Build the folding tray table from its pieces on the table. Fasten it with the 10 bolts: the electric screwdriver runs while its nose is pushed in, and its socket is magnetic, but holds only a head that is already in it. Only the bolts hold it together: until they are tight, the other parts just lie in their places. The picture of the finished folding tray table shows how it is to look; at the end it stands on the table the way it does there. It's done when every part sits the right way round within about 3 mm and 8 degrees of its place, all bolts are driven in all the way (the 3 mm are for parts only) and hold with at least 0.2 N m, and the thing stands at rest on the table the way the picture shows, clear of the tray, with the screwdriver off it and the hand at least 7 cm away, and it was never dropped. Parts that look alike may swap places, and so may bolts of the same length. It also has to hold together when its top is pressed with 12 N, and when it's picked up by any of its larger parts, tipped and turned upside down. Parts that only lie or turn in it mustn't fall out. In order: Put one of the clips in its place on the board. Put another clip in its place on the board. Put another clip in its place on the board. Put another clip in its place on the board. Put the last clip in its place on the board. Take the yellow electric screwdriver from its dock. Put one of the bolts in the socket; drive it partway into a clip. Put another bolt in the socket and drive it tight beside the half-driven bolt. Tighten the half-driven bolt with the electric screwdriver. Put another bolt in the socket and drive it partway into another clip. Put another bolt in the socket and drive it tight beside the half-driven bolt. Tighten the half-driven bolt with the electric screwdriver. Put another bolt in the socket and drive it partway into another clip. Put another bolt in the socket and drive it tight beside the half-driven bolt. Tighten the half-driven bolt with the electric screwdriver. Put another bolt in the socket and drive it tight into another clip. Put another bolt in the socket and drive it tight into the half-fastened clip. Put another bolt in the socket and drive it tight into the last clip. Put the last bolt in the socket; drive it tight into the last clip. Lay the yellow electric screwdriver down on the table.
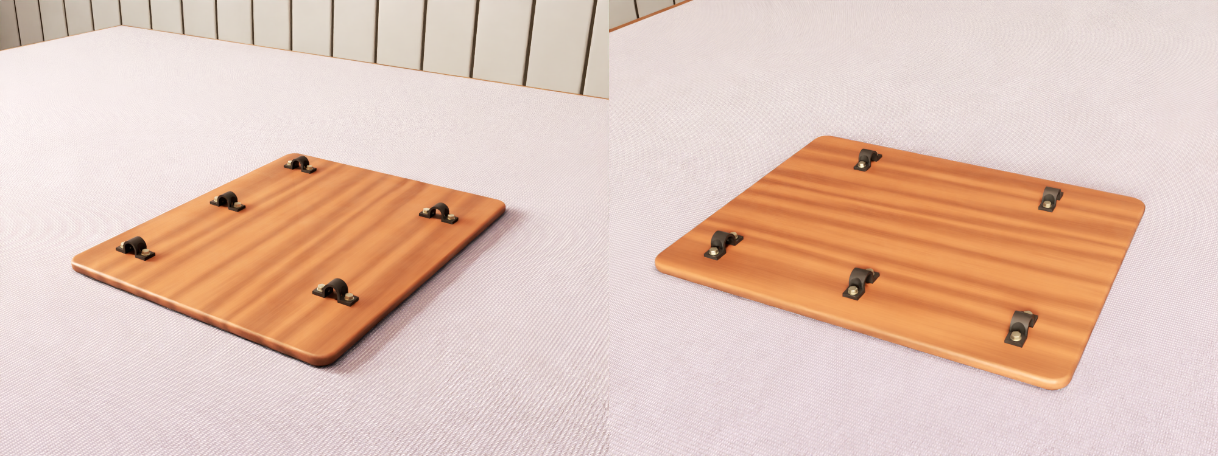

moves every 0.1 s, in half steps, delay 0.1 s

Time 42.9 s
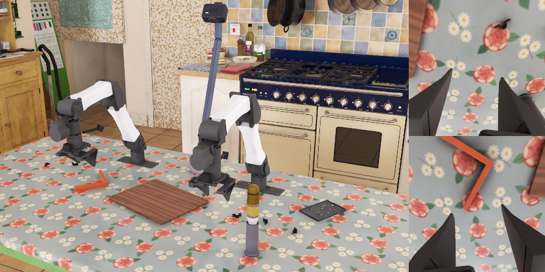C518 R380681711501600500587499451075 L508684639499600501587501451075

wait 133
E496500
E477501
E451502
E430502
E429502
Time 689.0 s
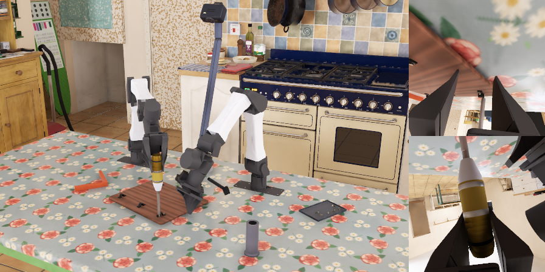C518 R460654646522539411598496522036 L481704658448585499507503400055

hold
hold
hold
hold
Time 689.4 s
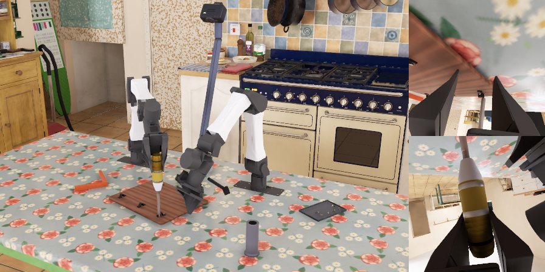C518 R460654646522539411598496522036 L481704658448585499507503400055

hold
hold
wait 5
R510458481
R507432487479500491500
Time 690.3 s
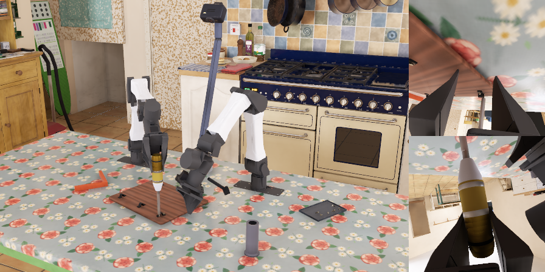C518 R460654646522539411598496522036 L481704658448585499507503400055

R505398493472500491500
R505396497
R502404499474498494500
hold
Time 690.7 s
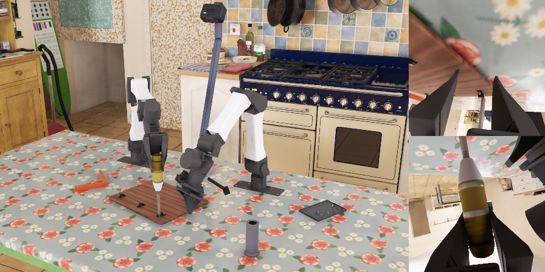C518 R460654646522539410598496522036 L481704658448585499507503400055

R504406500474498494500
R503406498
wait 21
R503402496
R504396495470500492500
R507394496
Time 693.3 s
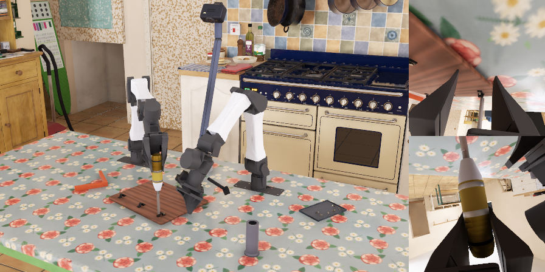C518 R460654646522539411597497522036 L481704658448585499507503400055

R501402497474498494500
R501408497475498496500
hold
hold
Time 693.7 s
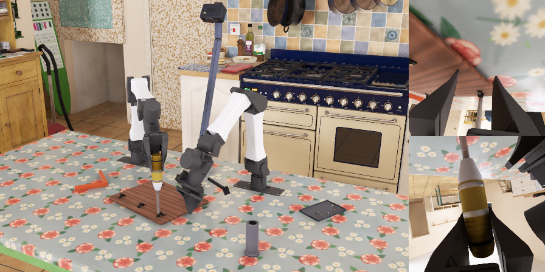C518 R460654647522540411597497522036 L481704658448585499507503400055

hold
hold
hold
hold
hold
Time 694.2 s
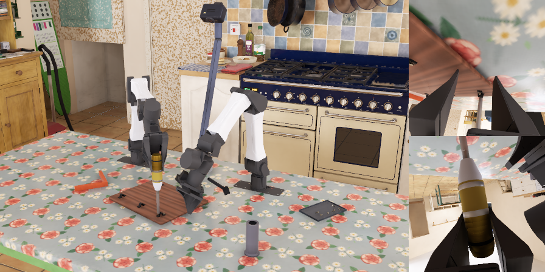C518 R460654647522540411597497522036 L481704658448585499507503400055

hold
hold
hold
hold
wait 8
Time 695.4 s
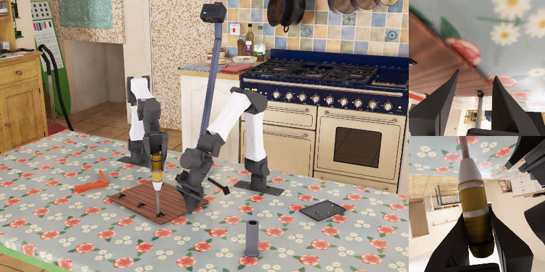C518 R460654647522540411597497522036 L481704658448585499507503400055

hold
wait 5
R503398494470500492500
R505394493
R504390491468500493500
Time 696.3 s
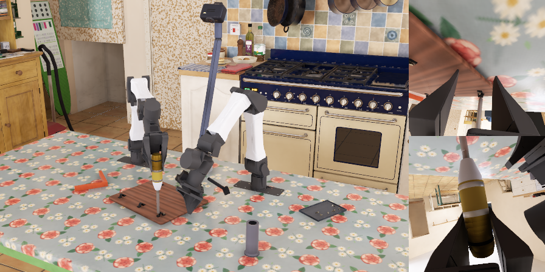C518 R460654647522540411597497522036 L481704658448585499507503400055

R504384491467498494500
R504382491
R506386490
R508406486472500491500
R508428482477500492500
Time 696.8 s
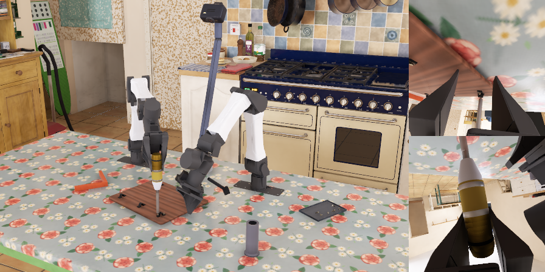C518 R459654647522540411597498523036 L481704658448585499507503400055

R510434481
R510434481
R509438479478500494500
R509442479
R511444478
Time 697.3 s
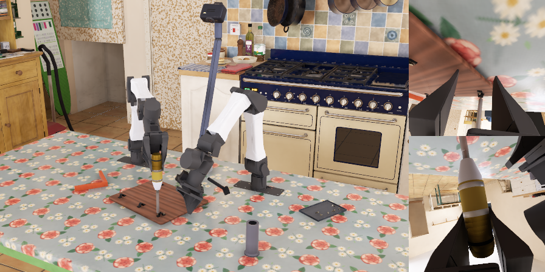C518 R460654647522540411597498523036 L482704658448585499507503400055

R511444478480500493500
R508448477
R510450476481500495500
R512454477
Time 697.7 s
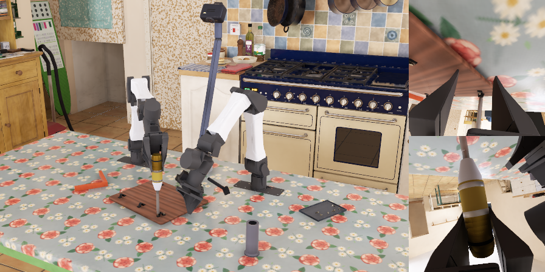C518 R459654647522540411597498523036 L481704658448585499507503400055

R510456476
hold
R509456479484500495500
hold
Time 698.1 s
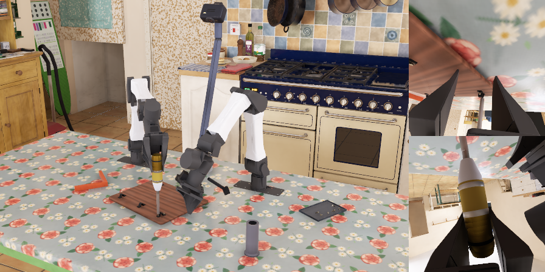C518 R460654646522540411597498523036 L481704658448585499507503400055

hold
hold
hold
hold
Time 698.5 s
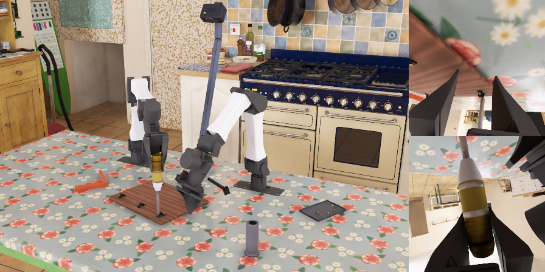C518 R460654646522540411597498523036 L481704658448585499507503400055

hold
hold
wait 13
R507448484481500495500
R504418491474500491500
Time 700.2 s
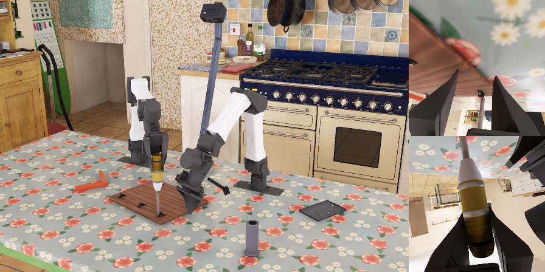C518 R460654646522540411597498523036 L481704658448585499507503400055

R503396498470500492500
R507402501472500491500
R503408501474500490500
hold
R508412493
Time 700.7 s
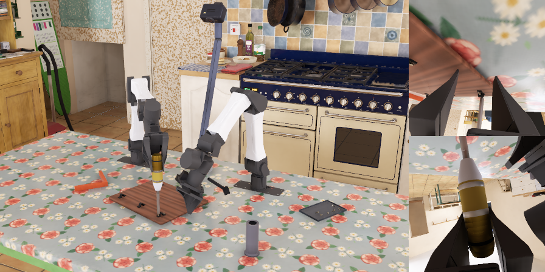C518 R460654647522539411597497523036 L481704658448585499507503400055

R508426486475500493500
R507434480478500494500
R507438480
R509438479
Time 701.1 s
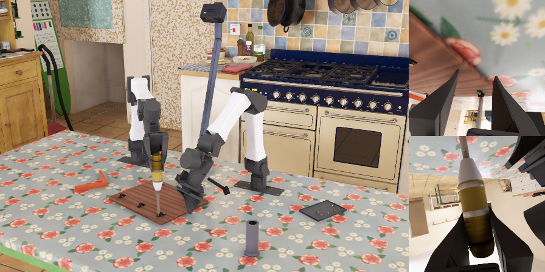C518 R460654647522540411597497523036 L481704658448585499507503400055

R511442478
R509444479480500493500
R508448477
R511450478481500495500
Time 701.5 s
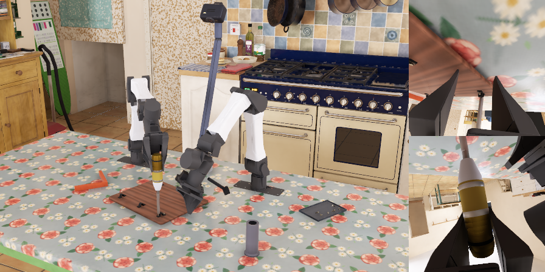C518 R460654647522540411597497523036 L481704658448585499507503400055

R512452477
R510456476
R510458476484500495500
R510460476
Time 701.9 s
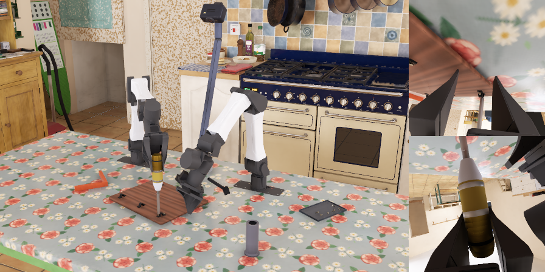C518 R460654647522539411597497523036 L481704658448585499507503400055

R509462479
hold
hold
hold
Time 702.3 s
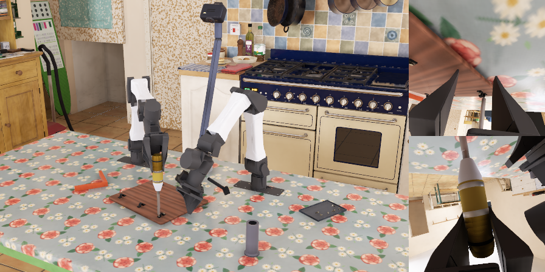C518 R460654646522539410597497523036 L481704658448585499507503400055

hold
hold
hold
hold
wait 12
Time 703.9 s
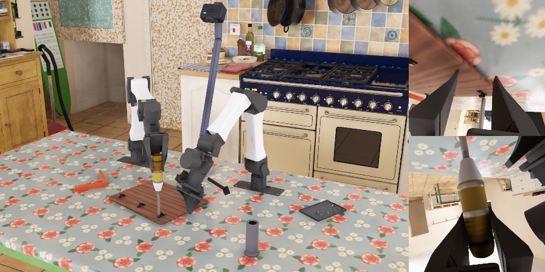C518 R460654646522539411597497523036 L481704658448585499507503400055

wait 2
R507444484481500495500
R505410493474500491500
R503394498470500492500
R504400500
R504402500472500491500
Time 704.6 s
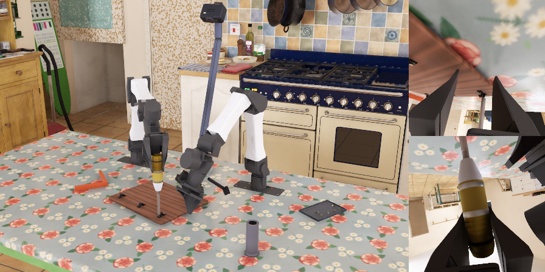C518 R460654646522539410597497523036 L482704658448585499507503400055

R505398497
R507410492
R510424485474498491500
R511430482477498492500
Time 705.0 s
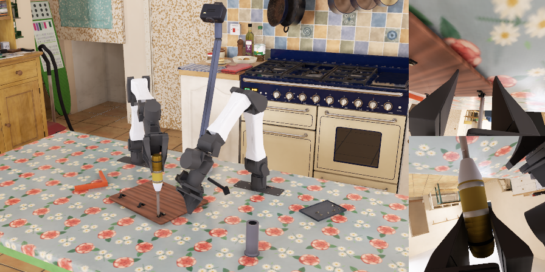C518 R460654647522539410597497522036 L482704658448585499507503400055

R513430481
R512432480477500492500
R513436479
R513438479480498493500
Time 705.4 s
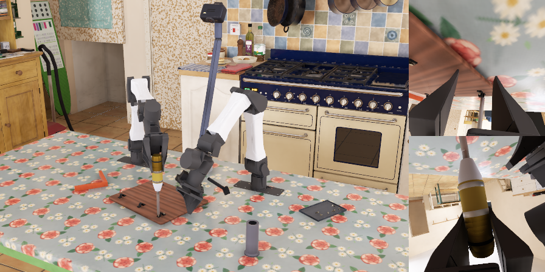C518 R460655647522539410597497522036 L482704658448585499507503400055

R513438479
R512444480
R512450480
R513452479483500494500
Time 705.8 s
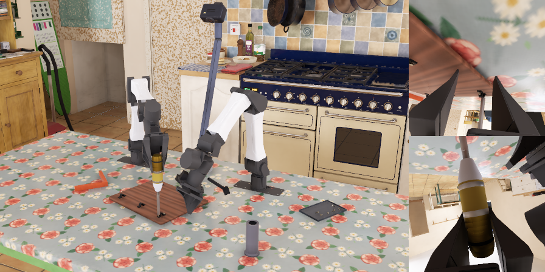C518 R460655646522539411597497523036 L481704658448585499507503400055

R512452480
R511452478
hold
hold
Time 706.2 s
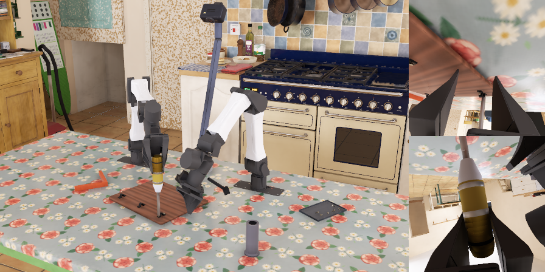C518 R460656646522539411597497523036 L481704658448585499507503400055

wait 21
R509456483484500495500
R507480492491500496500
R504510500502500499500
R498556513516500505500
R491602526530500508500
R490640540544500512500
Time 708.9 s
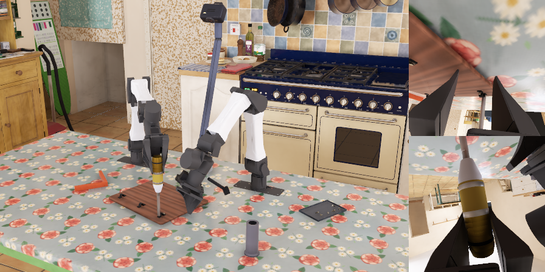C518 R460656646522540411597497522036 L481704658448585499507503400055

R488672555555498517500
R480686562561500518500
R481692568564500519500
R481692568
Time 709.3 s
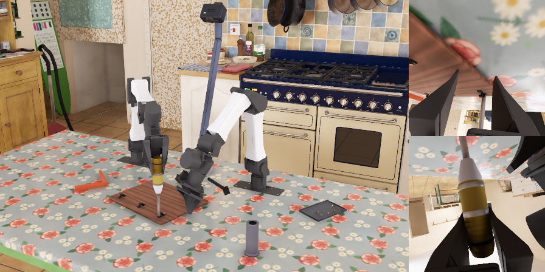C518 R460658646522541411597497523036 L481704658448585499507503400055

hold
hold
hold
hold
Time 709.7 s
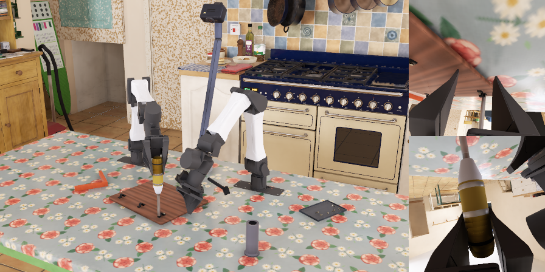C518 R461658646522541412597497523036 L481704658448585499507503400055

hold
hold
R479690569
hold
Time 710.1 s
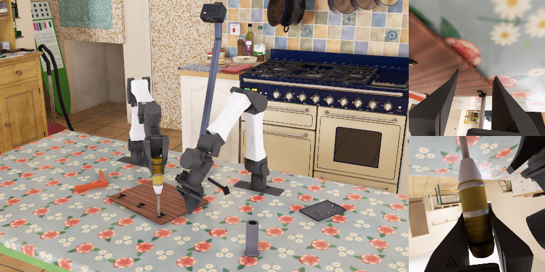C518 R461658646522541412597497523036 L481704658448585499507503400055

R479690569
hold
hold
hold
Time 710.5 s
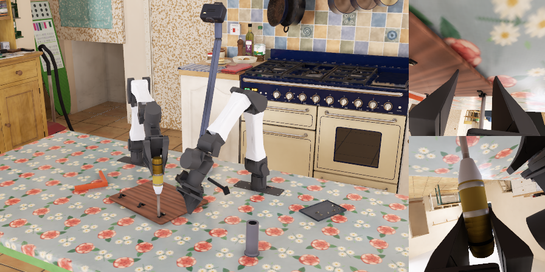C518 R461659646522541412597497523036 L481704658448585499507503400055

R480690571
hold
R479690569
hold
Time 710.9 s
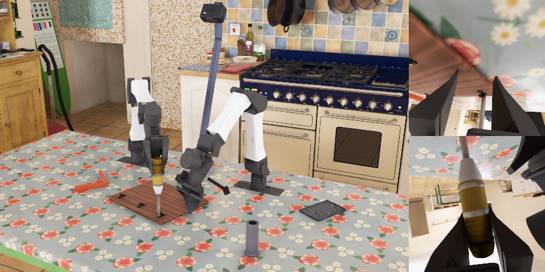C518 R461659646522541412597497523036 L481704658448585499507503400055

hold
hold
hold
hold
